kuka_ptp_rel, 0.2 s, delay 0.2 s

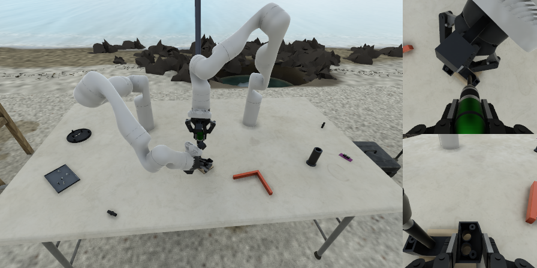R joints -9 69 -45 81 -7 59 114, 453 -5 61, -48 61 -62, 79 62 0, 32. L joints 22 37 -41 88 26 64 121, 396 -28 184, 1 -1 -100, -17 -98 0, 30. Camera 1085 -98 741, -78 9 -62, 9 100 2

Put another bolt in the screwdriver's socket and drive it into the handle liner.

R: GRIP(0.0)
L: PTP_REL {A1 0.02, A2 0.18, A3 0.10, A4 0.26, A5 0.16, A6 -0.40, A7 -0.12}
L: GRIP(20.6)
